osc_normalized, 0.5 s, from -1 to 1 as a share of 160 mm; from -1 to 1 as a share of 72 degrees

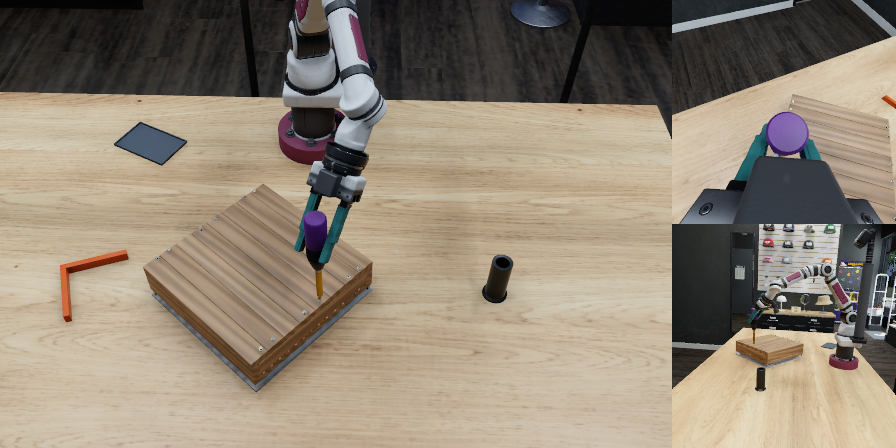R 545 44 245, 53 -31 -79, -50 -87 0, 36. Camera 1241 123 1080, -67 -4 -74, -5 100 -1

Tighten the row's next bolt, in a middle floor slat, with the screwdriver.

[0.004, -0.003, -0.033, 0.000, 0.000, 0.000, 0.98]
